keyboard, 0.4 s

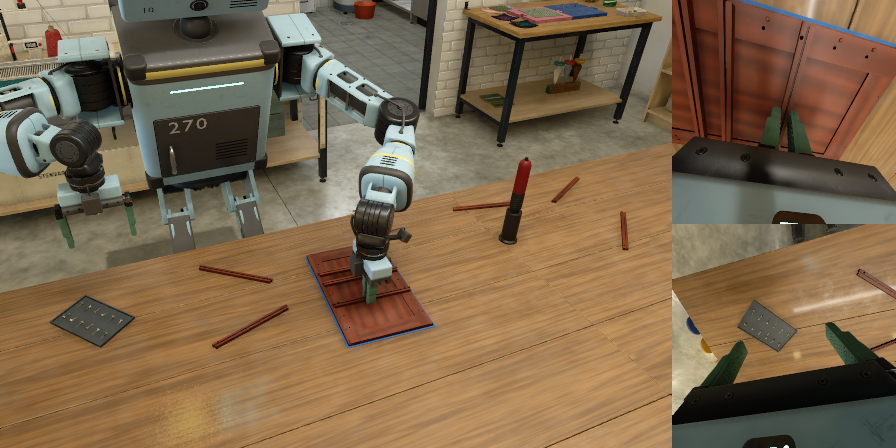R -475 663 913, 0 100 0, 92 0 39, 110. L 83 823 913, 0 100 0, 32 0 -95, 11. Base. Camera 1604, 1 57 82, 100 -1 0

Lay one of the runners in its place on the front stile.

R> a3 f2 s1 e2 x39 L> z12
